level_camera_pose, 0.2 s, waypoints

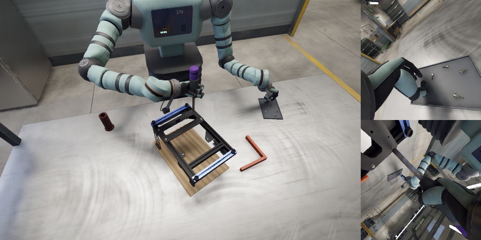R 84 481 526, 94 17 -29, 26 19 95, 0, tips 31 55 85, 16 29 62, 5 27 61. L 459 726 712, 6 99 -13, -89 0 -45, 5, tips 15 -27 91, 15 -52 92, 5 -37 62. Base. Camera 744, -3 77 64, 100 4 0
R521620381594517471526519595000t500500500i500500500m500500500 L615681428506599487411500455005t500500500i500500500m500500500 B500500500

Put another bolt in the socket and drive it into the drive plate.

Rt498504498i501509485m500512485 Li500501500
